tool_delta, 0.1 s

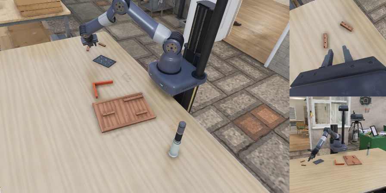R -330 809 1412, 4 79 61, 94 -23 24, 33. Base. Camera 1641, 6 68 73, 100 -8 0

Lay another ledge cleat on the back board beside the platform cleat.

R531480525505509516500 B500500500
